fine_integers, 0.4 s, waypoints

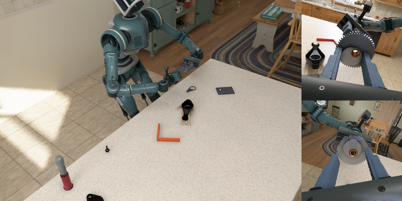R 436 -44 197, -1 100 0, 87 0 50, 47. L 445 15 184, 0 -100 0, -100 0 1, 36. Base. Camera 1195 -1485 1199, -45 65 -61, 84 54 -4
43557,-4380,19651,-9078,-15788,-15786,4710,44490,1520,18422,12122,-12025,11988,3613,0,0,0

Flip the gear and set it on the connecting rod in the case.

43511,-3330,19656,-9116,-15797,-15775,4710,44477,1559,18477,12111,-11963,12021,0,-9,-21,-1
